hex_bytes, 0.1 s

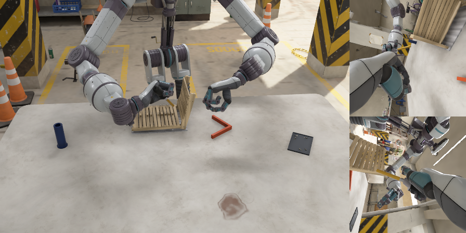R 18 689 1228, 99 13 1, 6 -50 86, 0, tips 86 117 98, 31 59 101, 7 49 87. L 173 781 1245, -23 73 -64, 97 23 -9, 0, tips 24 -51 133, 28 -66 135, 9 -55 84. Base. Camera 966, 0 54 84, 100 0 0

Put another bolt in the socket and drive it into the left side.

74B73985785081A894FFF80080080080080080080080080082172F8768577D78BEFFF800800800800800800800800800800800800
